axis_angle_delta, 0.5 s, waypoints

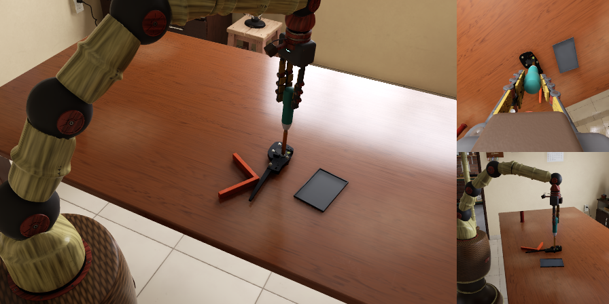R 745 48 234, -1 3 -100, 0 -100 -3, 36. Base. Camera 56 -720 901, 41 64 -65, 84 -54 0

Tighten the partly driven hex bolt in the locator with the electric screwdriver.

position: 0.0 0.0 -0.1; gripper: 2.1
